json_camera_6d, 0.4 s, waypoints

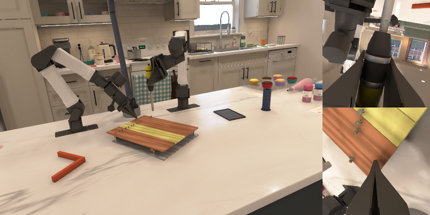R -125 44 1077, 70 68 20, -71 67 22, 0. L -54 -112 1032, -88 48 -5, 21 28 -94, 32. Camera 412, -7 -95 -30
{"right": {"position": [-0.125, 0.044, 1.077], "rotation": [-0.015, 0.298, -0.954, -0.711, 0.668, 0.220], "gripper": 0.000}, "left": {"position": [-0.054, -0.112, 1.032], "rotation": [0.437, 0.831, 0.344, 0.205, 0.280, -0.938], "gripper": 0.032}}

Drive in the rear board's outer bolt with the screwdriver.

{"right": {"position": [-0.125, 0.044, 1.077], "rotation": [-0.016, 0.304, -0.952, -0.710, 0.667, 0.225], "gripper": 0.000}, "left": {"position": [-0.062, -0.096, 1.047], "rotation": [0.434, 0.841, 0.323, 0.163, 0.279, -0.946], "gripper": 0.022}}
